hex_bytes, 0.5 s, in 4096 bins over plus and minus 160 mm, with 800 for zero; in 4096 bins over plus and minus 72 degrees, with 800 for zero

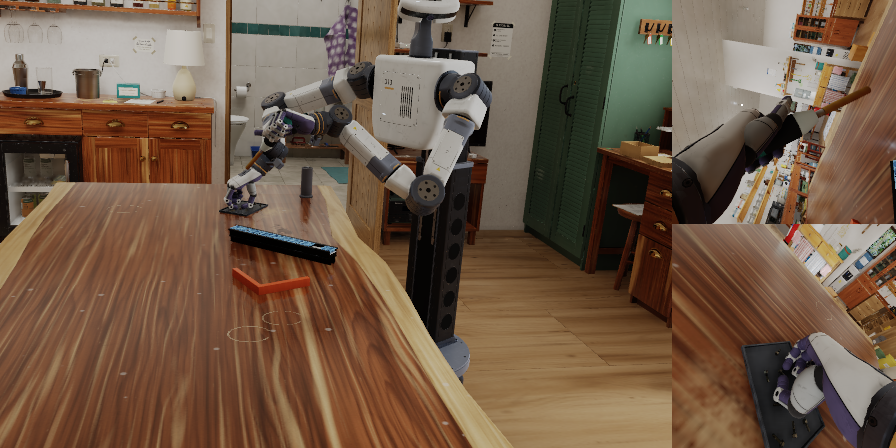R -276 576 2099, -6 100 -3, -91 -6 -42, 2, tips 17 35 106, 18 60 108, 6 43 74, -10 40 66, -21 39 60. L -163 309 1816, -46 53 -71, 82 56 -12, 0, tips 65 -96 78, 21 -35 84, 5 -31 74, -11 -29 66, -26 -29 62. Base. Camera 574, 1 28 96, 100 -5 0

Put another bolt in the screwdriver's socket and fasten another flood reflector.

800800800800800800FFF81284E7DA80E7B17D78017FF7D78018007D98078007E3800800800800800800FFF800800800800800800800800800800800800800800800800800800
